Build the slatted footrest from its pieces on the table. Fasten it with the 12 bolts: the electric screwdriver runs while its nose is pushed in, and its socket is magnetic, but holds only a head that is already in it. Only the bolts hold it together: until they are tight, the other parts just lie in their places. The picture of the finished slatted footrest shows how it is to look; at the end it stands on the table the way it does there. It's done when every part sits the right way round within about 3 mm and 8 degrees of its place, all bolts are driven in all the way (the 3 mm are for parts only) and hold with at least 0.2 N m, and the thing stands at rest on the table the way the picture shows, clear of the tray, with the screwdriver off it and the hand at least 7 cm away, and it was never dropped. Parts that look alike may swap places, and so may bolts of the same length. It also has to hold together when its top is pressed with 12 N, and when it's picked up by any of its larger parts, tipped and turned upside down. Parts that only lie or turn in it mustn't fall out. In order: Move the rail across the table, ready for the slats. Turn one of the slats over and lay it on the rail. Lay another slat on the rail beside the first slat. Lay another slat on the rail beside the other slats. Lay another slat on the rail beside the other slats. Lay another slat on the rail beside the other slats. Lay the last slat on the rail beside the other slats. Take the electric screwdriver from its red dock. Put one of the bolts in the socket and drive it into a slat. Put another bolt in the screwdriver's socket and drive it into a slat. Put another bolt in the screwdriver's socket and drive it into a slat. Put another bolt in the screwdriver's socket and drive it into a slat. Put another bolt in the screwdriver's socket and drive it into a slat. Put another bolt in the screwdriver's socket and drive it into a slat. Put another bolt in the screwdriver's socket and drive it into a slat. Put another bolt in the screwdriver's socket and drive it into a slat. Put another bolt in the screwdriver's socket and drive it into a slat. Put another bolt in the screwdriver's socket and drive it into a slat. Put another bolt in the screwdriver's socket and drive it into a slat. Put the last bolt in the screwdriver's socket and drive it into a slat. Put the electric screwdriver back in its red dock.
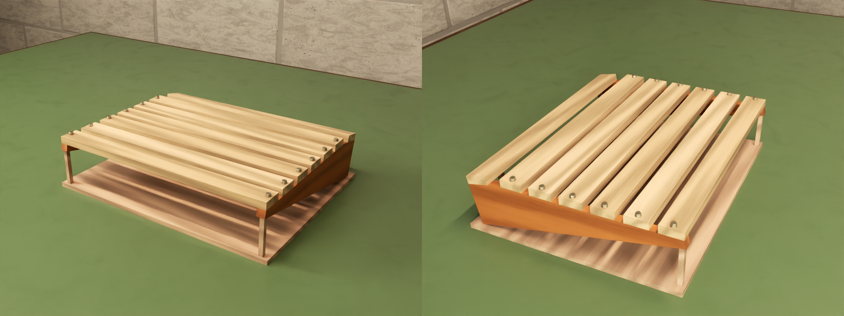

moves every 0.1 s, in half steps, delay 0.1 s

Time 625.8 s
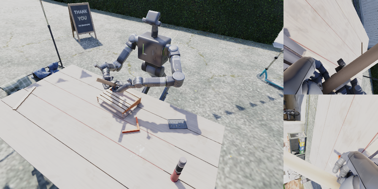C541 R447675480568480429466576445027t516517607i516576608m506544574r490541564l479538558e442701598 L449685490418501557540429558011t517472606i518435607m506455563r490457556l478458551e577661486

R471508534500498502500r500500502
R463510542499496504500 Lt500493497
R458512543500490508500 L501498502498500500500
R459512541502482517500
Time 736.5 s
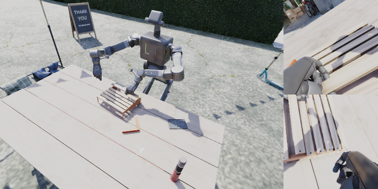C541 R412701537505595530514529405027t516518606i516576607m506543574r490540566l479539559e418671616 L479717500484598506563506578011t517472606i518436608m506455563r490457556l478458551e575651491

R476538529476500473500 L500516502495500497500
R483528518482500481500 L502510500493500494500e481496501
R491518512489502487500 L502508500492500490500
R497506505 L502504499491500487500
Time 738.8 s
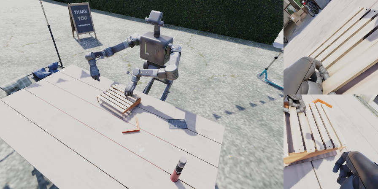C541 R408707541521597516516513402027t516518606i516576607m506543574r490540566l479539559e419676625 L480721500500600493564505577011t517472606i518436608m506455563r490457556l478458551e564650492

L500498506
hold
hold
L504498499
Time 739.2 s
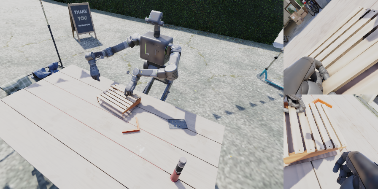C541 R408707541521597516516513402027t516518606i516576607m506543574r490540566l479539559e419676625 L479721501500600493563505577011t517472606i518436608m506455563r490457556l478458551e564650492

hold
hold
L501498502
hold
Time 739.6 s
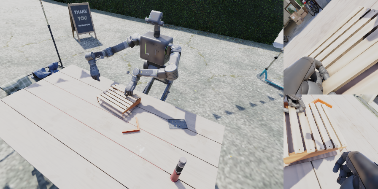C541 R408707541520597516516513402027t516518606i516576607m506543574r490540566l479539559e419676625 L480721501500600493563505577011t517472606i518436608m506455563r490457556l478458551e564650492

L501496502
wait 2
L504498501
L504498499
hold
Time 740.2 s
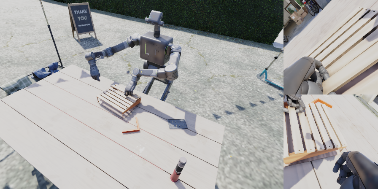C541 R408707541521597516516513402027t516518606i516576607m506543574r490540566l479539559e419676625 L480721501500600493563505577011t517472606i518436608m506455563r490457556l478458551e564650492

hold
L502498500
L500498502
hold
L502496500500502500500
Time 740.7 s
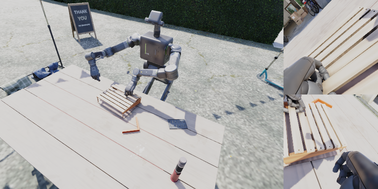C541 R408707541520597516516513402027t516518606i516576607m506543574r490540566l479539559e419676625 L480721501500600493563505577011t517472606i518436608m506455563r490457556l478458551e564650492

L504496501
hold
L504498501
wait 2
L502498500
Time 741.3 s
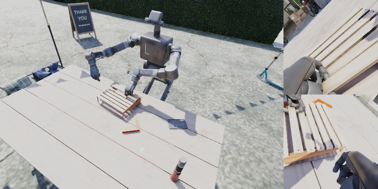C541 R408707541520597516516513402027t516518606i516576607m506543574r490540566l479539559e419676625 L480721501500600493564505577011t517472606i518436608m506455563r490457556l478458551e564650492

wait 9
Lt499493497
L502498500
L502498500498500501500
L500498500497500503500
hold
L502498499498498501500
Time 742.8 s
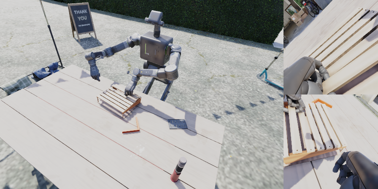C541 R408707541521597516516513402027t516518606i516576607m506543574r490540566l479539559e419676625 L479721501499600492564507577011t516471606i518436608m506455563r490457556l478458551e564650492

hold
L504498499
L504498499t501493497
hold
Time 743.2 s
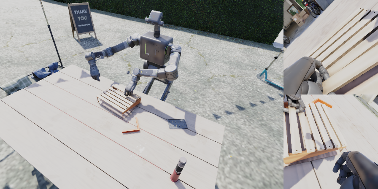C541 R408707541521597516516513402027t516518606i516576607m506543574r490540566l479539559e419676625 L480721501499600491563508577011t516471606i518436608m506455563r490457556l478458551e564650492

hold
L502498500
L500498500
hold
hold
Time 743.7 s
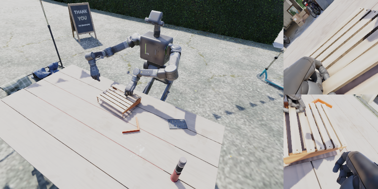C541 R408707541520597516516513402027t516518606i516576607m506543574r490540566l479539559e419676625 L479721500499600491563508577011t517471606i518436608m506455563r490457556l478458551e564650492

L504496499
hold
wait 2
L502498500
L500498502500498500500
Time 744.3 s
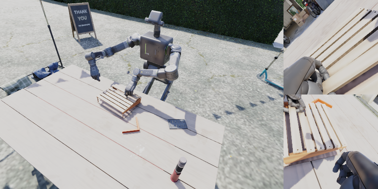C541 R408707541520597516516513402027t516518606i516576607m506543574r490540566l479539559e419676625 L480721500499600491563508577011t517471606i518436608m506455563r490457556l478458551e564650492

hold
hold
L504498499
hold
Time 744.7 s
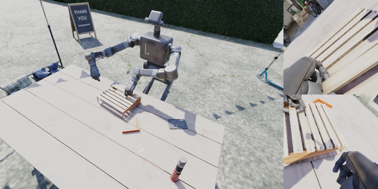C541 R408707541521597516516513402027t516518606i516576607m506543574r490540566l479539559e419676625 L479721500499600491562508578011t517471606i518436608m506455563r490457556l478458551e564650492

hold
L501498502
hold
L500498502
hold
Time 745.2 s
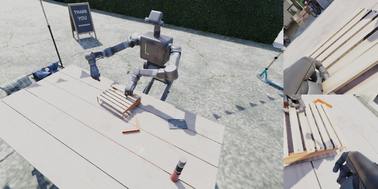C541 R408707541520597516516513402027t516518606i516576607m506543574r490540566l479539559e419676625 L479721500499600491562508578011t517471606i518436608m506455563r490457556l478458551e564650492

hold
hold
L504496499
hold
hold
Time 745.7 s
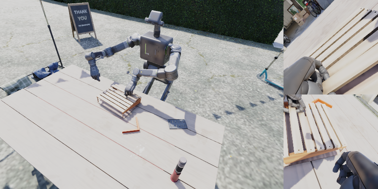C541 R408707541521597516516513402027t516518606i516576607m506543574r490540566l479539559e419676625 L479721500499600491562508578011t517471606i518436608m506455563r490457556l478458551e564650492

L502498500
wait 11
L502498500502500499500t501493497e496492501
L502498500507500496500
L500496498512500493500
L502498499510500494500
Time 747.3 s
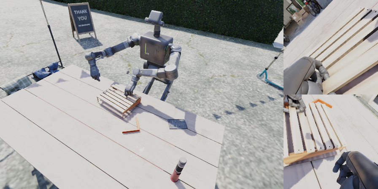C541 R408707541520597516516513402027t516518606i516576607m506543574r490540566l479539559e419676625 L479721500501600494563504578011t517472606i518436608m506455563r490457556l478458551e563649492

L502496499
hold
hold
hold
L502498500
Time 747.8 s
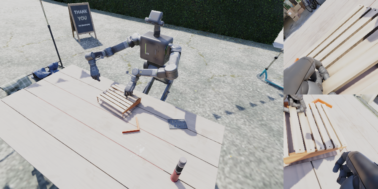C541 R408707541520597516516513402027t516518606i516576607m506543574r490540566l479539559e419676625 L479721500503600497563500578011t517472606i518436608m506455563r490457556l478458551e564649492

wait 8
L503498503495498503500
L505500503493498504500
L505500505
hold
hold
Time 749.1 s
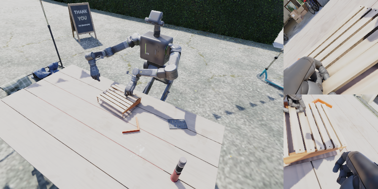C541 R408707541521597516516513402027t516518606i516576607m506543574r490540566l479539559e419676625 L480721501502600494562504578011t517472606i518436608m506455563r490457556l478458551e563649492

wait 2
L501498502
L502498500
L504498501
L504498499
L506498500
L504498499
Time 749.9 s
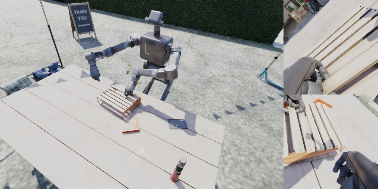C541 R408707541521597516516513402027t516518606i516576607m506543574r490540566l479539559e419676625 L480721501502600494562504578011t517472606i518436608m506455563r490457556l478458551e564650492

L502498500
L500498502
hold
hold
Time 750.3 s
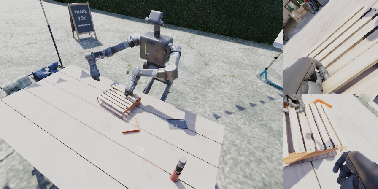C541 R408707541520597516516513402027t516518606i516576607m506543574r490540566l479539559e419676625 L480721501502600494562504578011t517472606i518436608m506455563r490457556l478458551e564650492

L502496500
hold
L502496499
hold
L502498500t500493497
hold
L501500502
hold
L504498501
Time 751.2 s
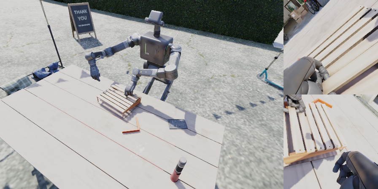C541 R408707541521597516516513402027t516518606i516576607m506543574r490540566l479539559e419676625 L480722501502600494562504578011t517472606i518436608m506455563r490457556l478458551e563650493

hold
L504496499
hold
hold
L501496502
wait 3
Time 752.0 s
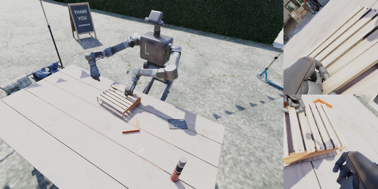C541 R408707541520597516516513402027t516518606i516576607m506543574r490540566l479539559e419676625 L480721501502600494562504578011t517472606i518436608m506455563r490457556l478458551e563650492

hold
L504498501
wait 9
Lt500494497i502509496
L502498499t499496498i501507497
L501498496t499498499i500505498
Lt499499499
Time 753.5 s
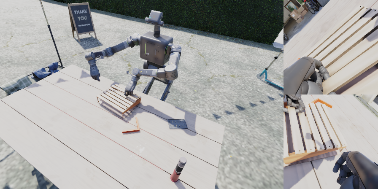C541 R408707541520597516516513402027t516518606i516576607m506543574r490540566l479539559e419676625 L480721501502600494562504578011t517472607i518436608m506455563r490457556l478458551e563650492

Lt499500499i500504498m500500501r500500501l500500501
L502498500m500500503r500501502l501501502
Li501503499m500501504r500501503l501501503
Lm500501504r500501503l501501503
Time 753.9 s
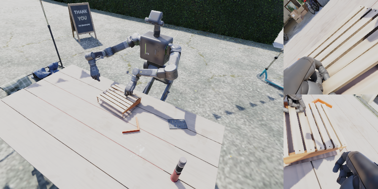C541 R408707541521597516516513402027t516518606i516576607m506543574r490540566l479539559e419676625 L480721501502600494562504578012t517473607i518436608m506455564r490457557l478458552e563650492

Lt500500499m500501503r500501503
L504498499i500502499m500500503r500501503l500501502
L505498497
L508498494m500500502r500500502l500501502
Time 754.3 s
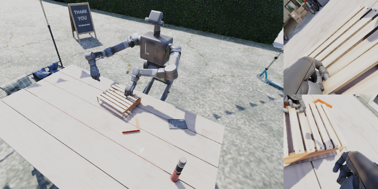C541 R408707541520597516516513402027t516518606i516576607m506543574r490540566l479539559e419676625 L480721501502600494562504578012t517473606i518436608m506457568r490459561l479460555e563650493

L510498492t499499500
L512498493m500500501
L514498493
L514498493m500500501
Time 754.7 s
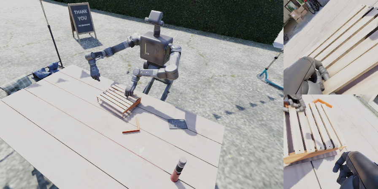C541 R408707541521597516516513402027t516518606i516576607m506543574r490540566l479539559e419676625 L481721499502600494562504578013t517474607i518435608m506456570r490459563l479461557e566650492

L514498493e511492497
L510498494t500500499i500501500
L507496496t500501500i500499500m500500499
L507496496
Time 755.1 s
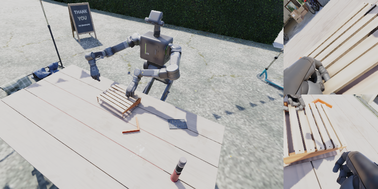C541 R408707541520597516516513402027t516518606i516576607m506543574r490540566l479539559e419676625 L483721498501600494562504578013t517474607i518435608m506457571r490459563l479461557e567649492

L508496494t500502500i500498500
L508496492
L508496494
L510496494
